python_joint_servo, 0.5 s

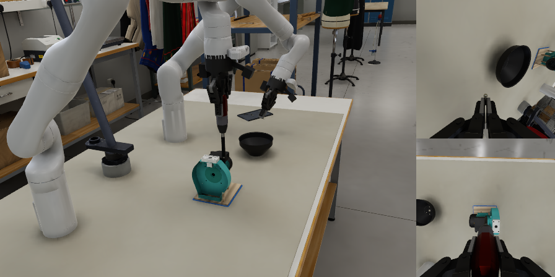R joints 6 40 -68 76 37 87 -68, 432 -14 291, 0 1 -100, 3 -100 -1, 30. L joints -17 46 25 91 -29 84 55, 413 440 117, -30 -51 -81, 4 -85 52, 2. Camera 821 -890 605, -41 82 -39, 90 42 -6
right.servo_j([0.102, 0.700, -1.180, 1.320, 0.640, 1.517, -1.189])
right.gripper.move(0.030)
left.servo_j([-0.288, 0.803, 0.428, 1.583, -0.510, 1.470, 0.965])
left.gripper.move(0.002)

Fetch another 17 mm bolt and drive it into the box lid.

right.servo_j([0.100, 0.700, -1.182, 1.317, 0.638, 1.519, -1.186])
right.gripper.move(0.000)
left.servo_j([-0.313, 0.882, 0.203, 1.492, -0.558, 1.591, 1.327])
left.gripper.move(0.000)
